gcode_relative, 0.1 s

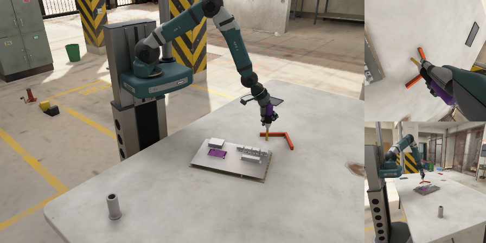R 492 409 128, 85 7 -52, -43 66 -62, 0, tips 70 93 78, 22 52 86, 5 43 73. Base. Camera 1281 -623 815, -74 48 -48, 56 83 -4

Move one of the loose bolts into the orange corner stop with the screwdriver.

G91 G1 X-1.1 Y-3.6 Z-0.1 A0.0 B-0.3 C-0.4 S0.0
